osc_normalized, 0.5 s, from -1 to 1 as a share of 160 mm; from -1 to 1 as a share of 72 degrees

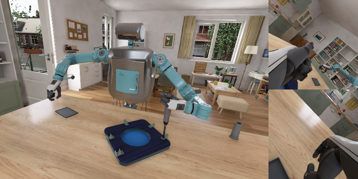R 477 -386 123, 0 0 -100, 100 8 0, 9, tips 17 30 107, 18 64 108, 6 43 74. L 437 297 256, -50 -86 7, -87 50 -4, 0, tips 56 -100 78, 22 -33 63, 5 -30 62. Base. Camera 1108 356 497, -91 -27 -30, -31 95 7

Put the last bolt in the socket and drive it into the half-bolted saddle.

[0.000, 0.000, 0.000, 0.000, 0.000, 0.000, 0.80, 0.000, 0.000, 0.000, 0.000, 0.000, 0.000, 0.000, 0.000, 0.000, -0.002, 0.001, -0.034, 0.000, 0.000, 0.000, 1.00, 0.023, 0.010, 0.010, 0.000, 0.000, 0.000, 0.000, 0.000, 0.000, 0.000, 0.000, 0.000]
